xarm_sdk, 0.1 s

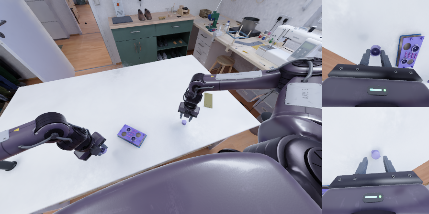R 405 -289 61, 0 0 -100, -66 -75 0, 46. L 362 213 84, 4 -6 -100, 58 -81 7, 30. Base. Camera 125 -24 660, 56 -19 -81, -33 -95 0
right.set_servo_cartesian([404.7, -288.9, 61.4, -179.8, 0.1, -41.4])
right.set_gripper_position(357)
left.set_servo_cartesian([362.1, 213.4, 84.5, 176.1, -0.1, 35.4])
left.set_gripper_position(235)
base.move(0.0, 0.0, 0.0)

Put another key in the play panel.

right.set_servo_cartesian([404.5, -288.9, 61.2, -179.8, 0.1, -41.4])
left.set_servo_cartesian([371.8, 202.9, 83.2, 175.1, -1.3, 20.4])
left.set_gripper_position(200)
